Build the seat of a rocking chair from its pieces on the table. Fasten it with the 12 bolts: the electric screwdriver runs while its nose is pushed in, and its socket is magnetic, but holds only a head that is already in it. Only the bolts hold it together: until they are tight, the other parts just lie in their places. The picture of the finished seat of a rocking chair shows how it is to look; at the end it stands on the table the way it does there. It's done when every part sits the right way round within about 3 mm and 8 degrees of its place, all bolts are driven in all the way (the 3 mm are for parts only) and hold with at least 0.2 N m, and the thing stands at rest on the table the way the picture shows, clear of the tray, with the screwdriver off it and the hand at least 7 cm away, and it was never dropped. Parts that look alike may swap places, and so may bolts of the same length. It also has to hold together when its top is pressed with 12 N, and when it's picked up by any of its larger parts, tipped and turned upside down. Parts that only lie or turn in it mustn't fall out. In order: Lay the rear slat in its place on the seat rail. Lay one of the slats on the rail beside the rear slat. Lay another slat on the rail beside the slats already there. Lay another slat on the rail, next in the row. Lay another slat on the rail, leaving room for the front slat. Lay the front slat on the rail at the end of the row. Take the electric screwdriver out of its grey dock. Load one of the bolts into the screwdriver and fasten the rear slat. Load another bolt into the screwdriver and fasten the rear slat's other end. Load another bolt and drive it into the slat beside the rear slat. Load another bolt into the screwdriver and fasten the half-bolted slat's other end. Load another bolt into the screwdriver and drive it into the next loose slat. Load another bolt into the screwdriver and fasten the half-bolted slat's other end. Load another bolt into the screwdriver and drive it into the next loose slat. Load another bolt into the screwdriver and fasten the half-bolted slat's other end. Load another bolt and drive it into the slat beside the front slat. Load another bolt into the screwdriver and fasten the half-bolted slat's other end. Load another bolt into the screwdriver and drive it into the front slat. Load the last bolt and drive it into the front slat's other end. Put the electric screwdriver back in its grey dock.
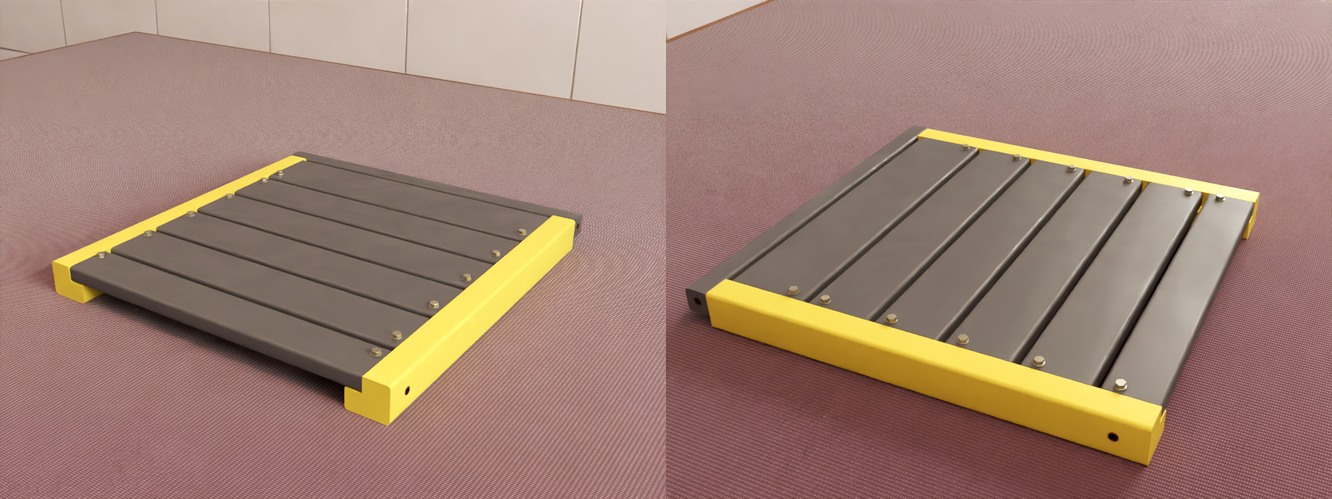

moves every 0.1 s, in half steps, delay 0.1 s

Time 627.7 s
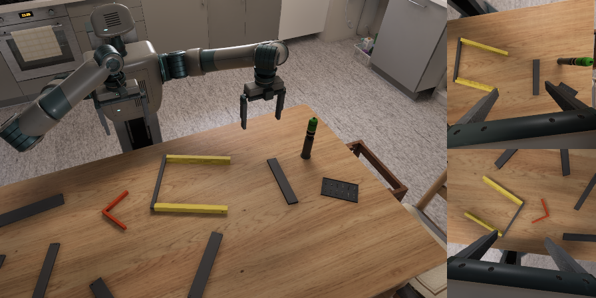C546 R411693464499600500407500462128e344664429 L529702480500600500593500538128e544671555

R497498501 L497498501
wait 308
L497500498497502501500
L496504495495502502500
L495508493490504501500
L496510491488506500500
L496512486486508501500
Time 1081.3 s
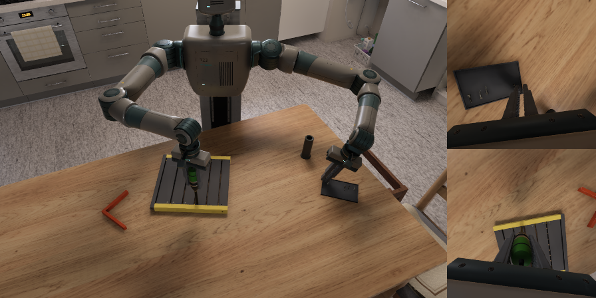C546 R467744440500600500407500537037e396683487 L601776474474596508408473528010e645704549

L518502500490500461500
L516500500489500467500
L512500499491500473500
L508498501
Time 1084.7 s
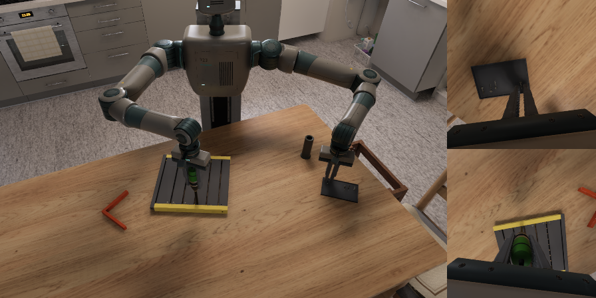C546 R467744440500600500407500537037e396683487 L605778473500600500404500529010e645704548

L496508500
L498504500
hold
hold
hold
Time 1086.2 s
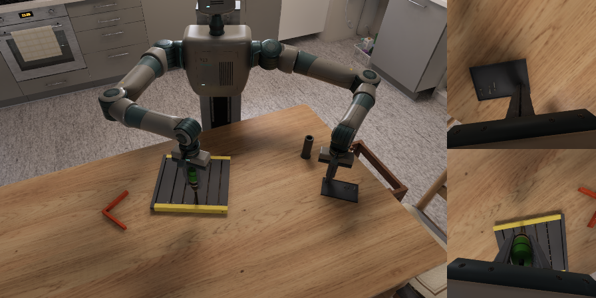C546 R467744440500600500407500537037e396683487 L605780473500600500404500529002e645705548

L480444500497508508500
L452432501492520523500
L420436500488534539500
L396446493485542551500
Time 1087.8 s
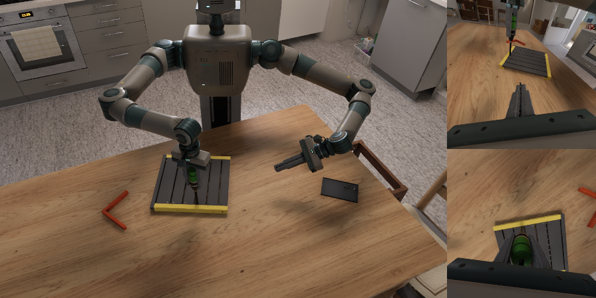C546 R467744440500600500407500537037e396683487 L541751467410543497485477596002e640720545

L403462500461520550500
L426462498468516541500
L454468499479510528500
L476480500488506515500
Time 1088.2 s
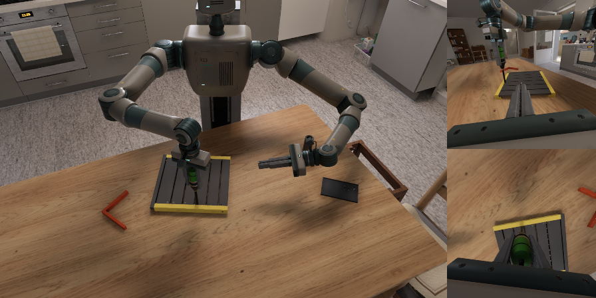C546 R467744440500600500407500537037e396683487 L526745467401515501501497600002e633733540

L490490501
hold
hold
hold
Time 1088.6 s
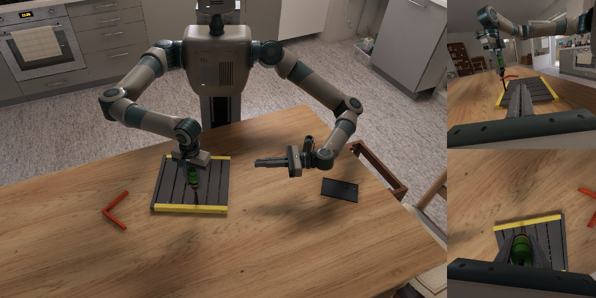C546 R467744440500600500407500537037e396683487 L524743467401511503503500600002e632734540

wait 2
R498508502
R500500502
R500488502 L498496500
R500472502
R504456502
R527432513
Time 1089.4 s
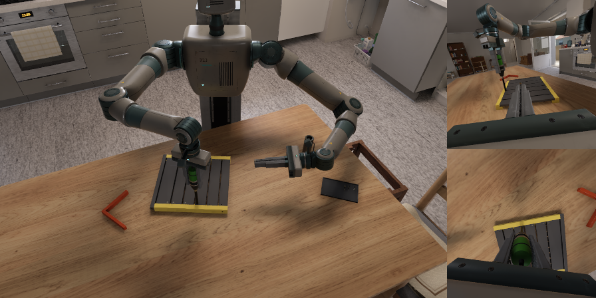C546 R467742440500600501407500536037e396682487 L524743466401511503503500600002e632734540

R554418526 L500494504
R579420538
R592428544 L500496502
R598434548 L498496502
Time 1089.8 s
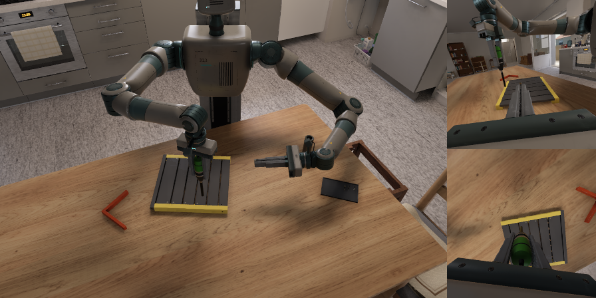C546 R477729444500600500407500537037e405674485 L524743467401511503503500600002e632734540

R599432552
R599434552
R601436555
R603440553e591438511
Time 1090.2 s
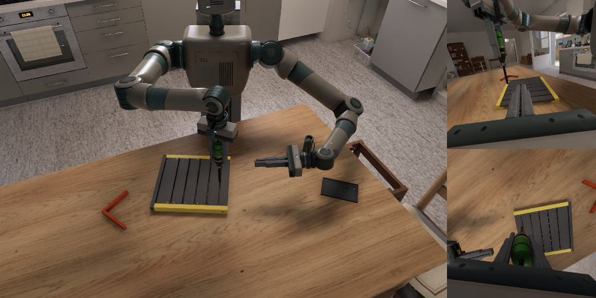C546 R494718452500600500407500537037e419667485 L524742467401511503503500600002e632734540

R605438555
R603436553
R601434553
R590448547e592464524
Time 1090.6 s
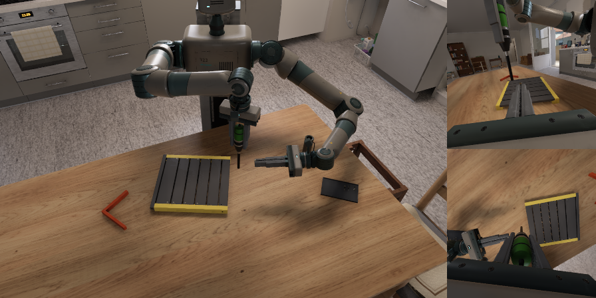C546 R513708461500600501407500537037e436656488 L524742467401511503503500600002e632734540

R576466542 L498496502
R547490529
R518508516
R499514506
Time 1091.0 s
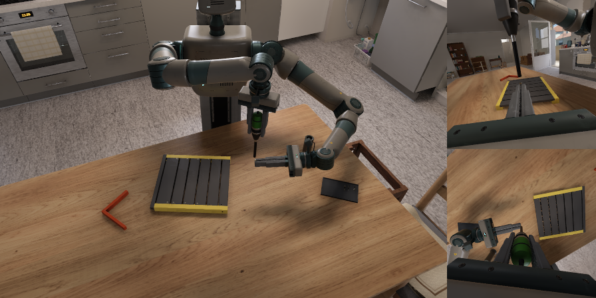C546 R525703467500600500407500537037e445654491 L524742467401511503503500600002e632734539

R494512501
hold
hold
hold
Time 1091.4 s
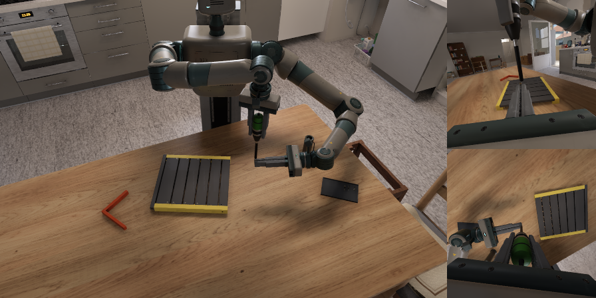C546 R525705467500600500407500537037e444655490 L524742466401511503503500600002e632734539

hold
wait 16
L500498504
L499498508
L501496510
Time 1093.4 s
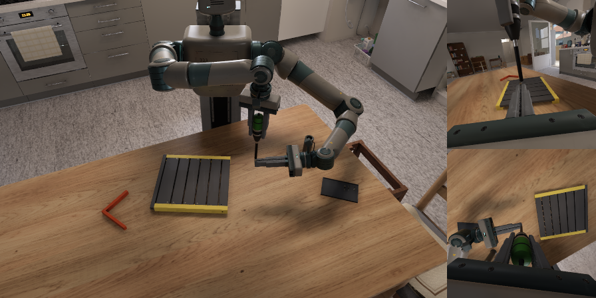C546 R525706467500600500407500537037e444655490 L524742467401511503503500600002e632734540

L499494506
L498492504
hold
L498494502
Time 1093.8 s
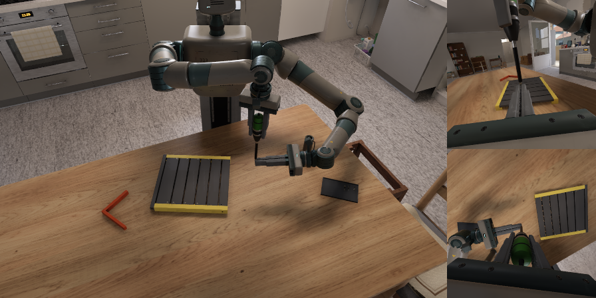C546 R525706467500600500407500537037e444655490 L524742467401511503503500600002e633733540

L498492502
L498490502
L498488502
L498486502
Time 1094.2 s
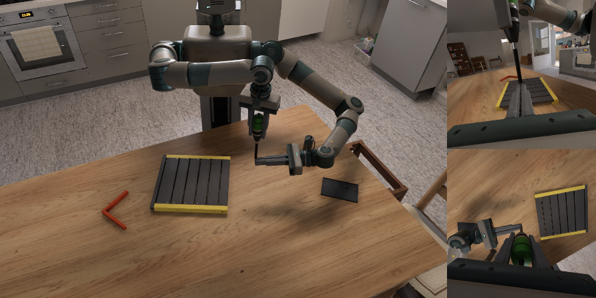C546 R525705467500600500407500537037e444655490 L524741467401512503503500600002e633733540

L498484502
L498482502
L498484502
L498486504
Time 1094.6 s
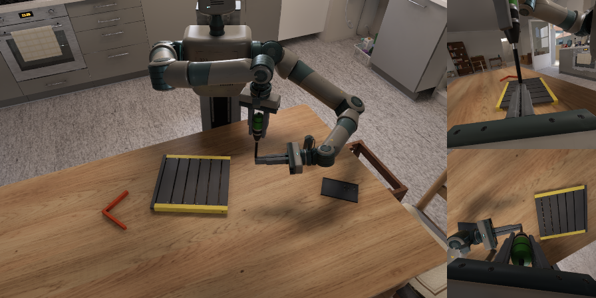C546 R525705467500600500407500537037e444654490 L524739467401512503503500600001e633732540

L498488504
hold
L498494504
L498496504
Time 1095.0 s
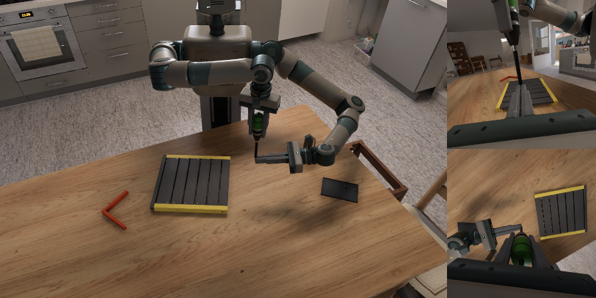C546 R525705467500600501407500536037e445654490 L524739468401512503503500600001e633732540

L498502504
L498506502
hold
hold
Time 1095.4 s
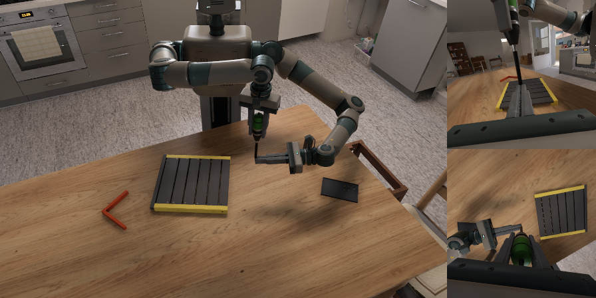C546 R525705467500600500407500536037e445655490 L524740468401512503503500600001e633732540

hold
hold
hold
hold
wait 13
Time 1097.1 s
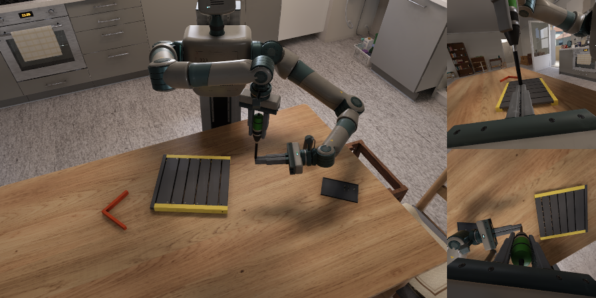C546 R525706467500600500407500536037e444655490 L524740468401511503503500600001e633733540

hold
hold
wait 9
L498500504500500500514
L498500504500500500509
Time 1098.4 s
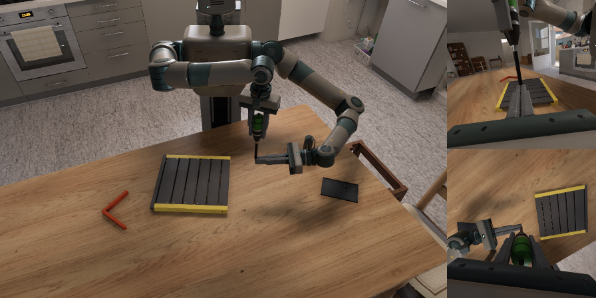C546 R525706467500600500407500536037e444655490 L524740468401511503503500600014e633733540

hold
hold
L504498500
L524498500500498498500
R495498506 L550504499505496492500
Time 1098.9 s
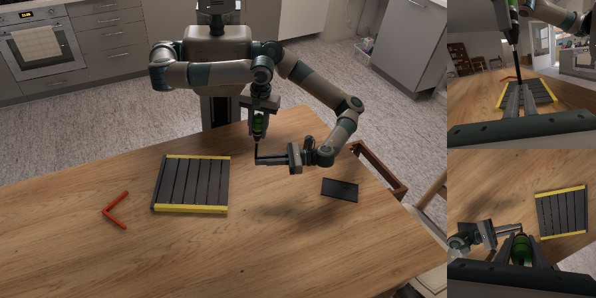C546 R525706467500600500407500537037e444655490 L525740468401511503503500600010e634732541

R480508518 L579516496514492477500
R463518532 L599530494524488460500
R440532552 L609536491534482447500e540412520
R423540566 L616540490536480441500
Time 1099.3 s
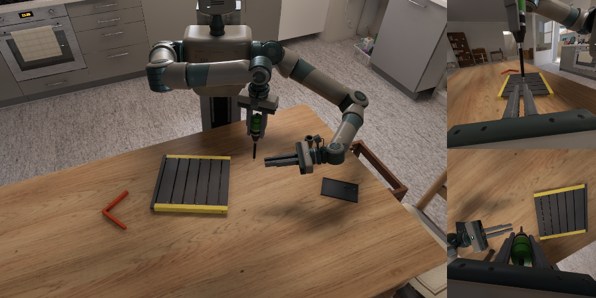C546 R522708470500600500407500537037e437656489 L539744467403526499497490599010e640722545

R414548576 L622542490538478440500
R411550579 L625544493536476439500
R409552583e410522495 L627544493536472439500
R407550583 L630542491533470437500
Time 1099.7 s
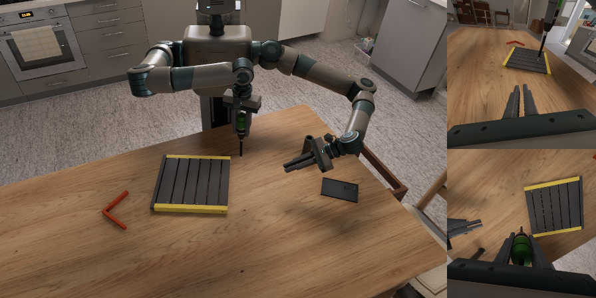C546 R507717483501600499407501536037e420660487 L560752465419558497477473593010e644710548

R405550583 L628540489531466437500
R408550577 L628540489526464438500
R427556563 L628542487524462438500
R449558545 L632542487520460440500
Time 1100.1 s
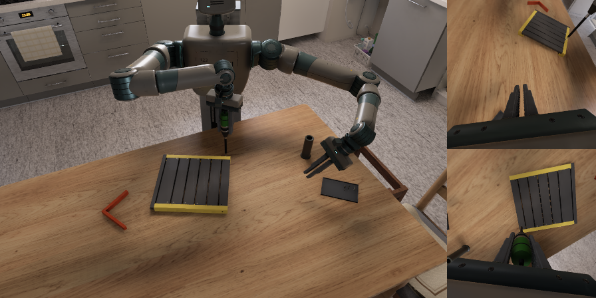C546 R492726496501600499407501536037e406664487 L583759463446584496448470580010e644705547

R473550525 L634540486518458440500
R489534511 L634540488516458439500
R496516504 L626544491514460441500e489494473
R498504502 L609548495511466447500
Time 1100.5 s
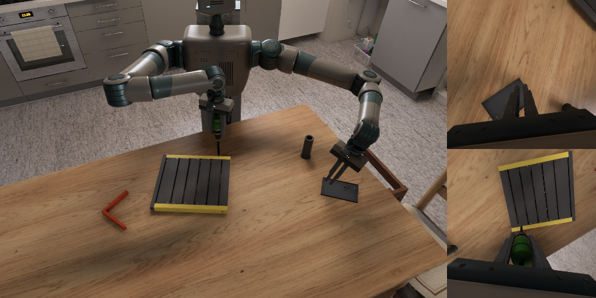C546 R487735500500600500407500537037e403669487 L606767460479598497422485561010e643703544

L574552500508476463500
L538550504504488478500
L512536503
hold
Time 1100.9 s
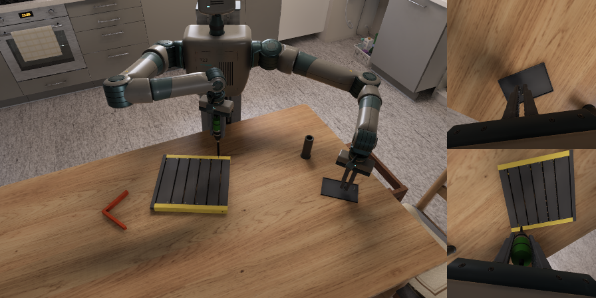C546 R487736500500600500407500537037e403669487 L619776460499600500413499549010e642704542

hold
hold
hold
hold
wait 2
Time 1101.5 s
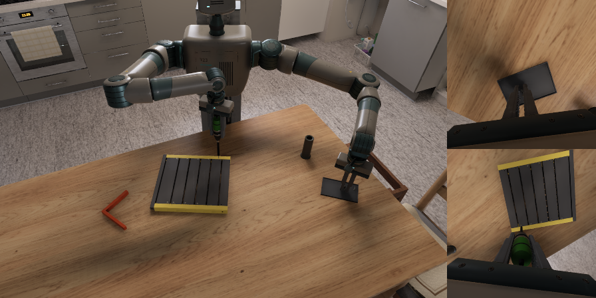C546 R487735500500600500407500537037e403669487 L619777460500600500413500549010e642705542

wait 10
R498498502
R500502500
R500504498
R500506500
R500506500
R500506502
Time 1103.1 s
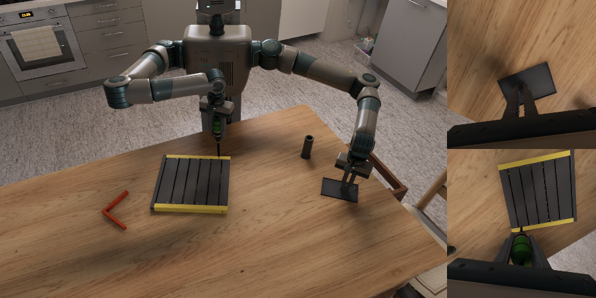C546 R487737499500600500407500537037e404670486 L619777460500600500413500549010e642705542

R498506502
R498506502
R498506502
R498504502
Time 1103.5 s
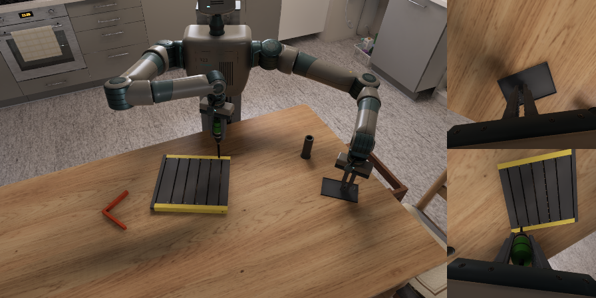C546 R488739499500600500407500537037e404672486 L619777460500600500413500549010e642705542

R498504504
R498504504
R498506504
R498506502
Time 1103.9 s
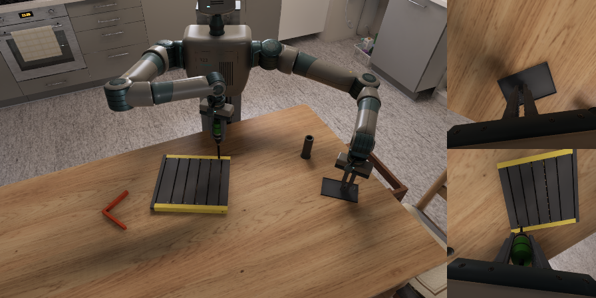C546 R487740499500600500407500536037e403673486 L619777460500600500413500549010e642705542

R498504502
hold
hold
hold
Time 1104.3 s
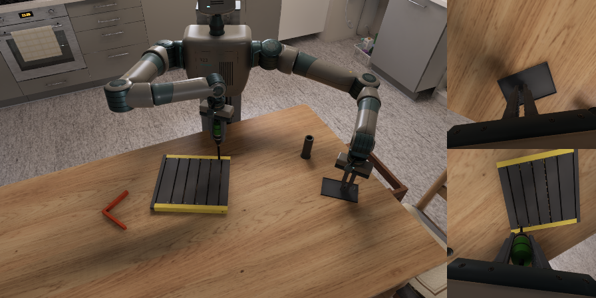C546 R488741499501600500407500537037e403673486 L619777460500600500413500549010e642705542

hold
hold
R498500502e507558491
R498502502
R498504502
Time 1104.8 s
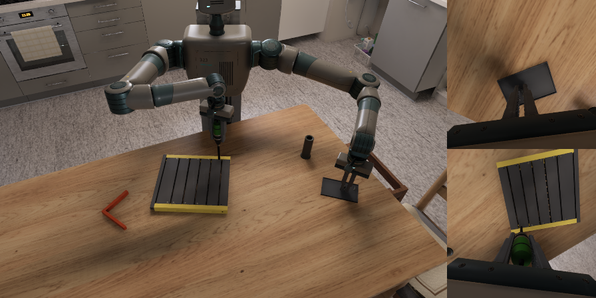C546 R488741499500600500407500536037e404679485 L619777460500600500413500549010e642705542

R498506502
hold
hold
hold
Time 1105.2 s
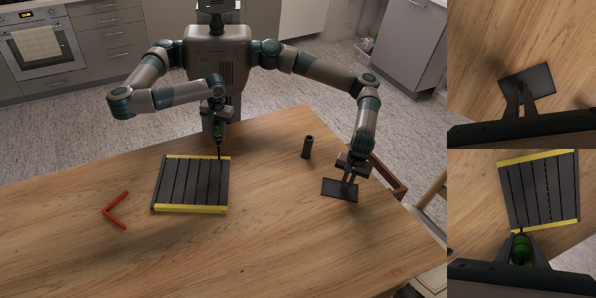C546 R488741499500600500407500537037e404681485 L619777460500600500413500549010e642705542

R498504502
R498506502
hold
hold
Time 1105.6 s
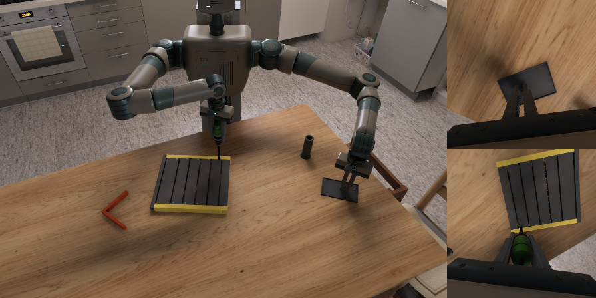C546 R488742499500600500407500537037e404681485 L619777460500600500413500549010e642705542

hold
R498506502
hold
hold
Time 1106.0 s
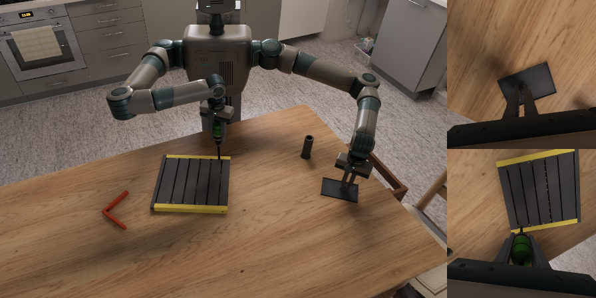C546 R488742499500600500407500537037e404681485 L619777460500600500413500549010e642705542

hold
hold
R498506502
hold
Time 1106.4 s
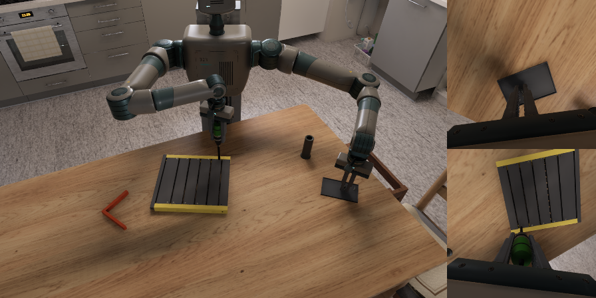C546 R488742499500600500407500537037e404681485 L619777460500600500413500549010e642705542

hold
hold
R498506502
hold
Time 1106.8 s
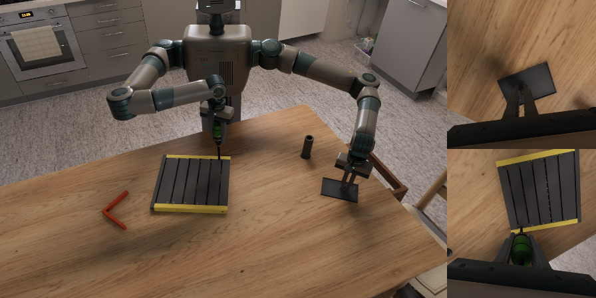C546 R488742499500600500407500537037e404681485 L619777460500600500413500549010e642705542

hold
hold
hold
R498506502
